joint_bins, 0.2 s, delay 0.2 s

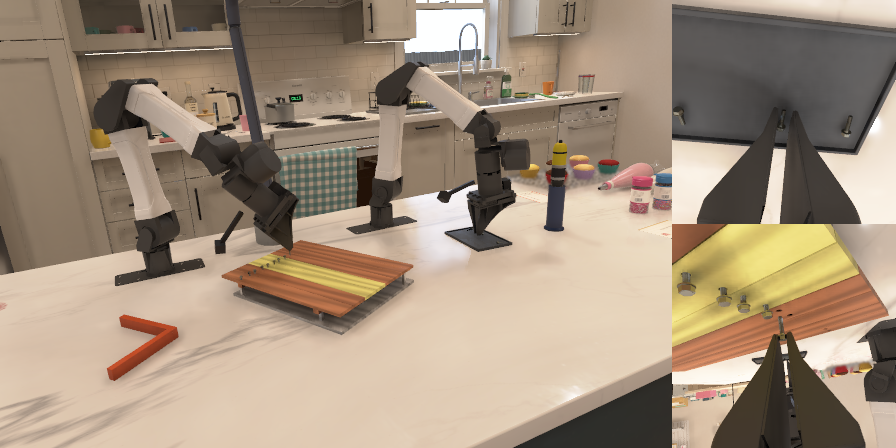R joints 43 -9 132 25 59 -39, 243 -40 66, -2 69 -72, -100 -3 0, 6. L joints -35 6 121 48 95 42, 290 446 20, 3 13 -99, -98 21 0, 10. Camera 1169 -317 412, -88 38 -30, 41 91 -7

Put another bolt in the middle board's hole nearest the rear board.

128 128 129 125 128 128 13 128 128 128 128 128 128 33
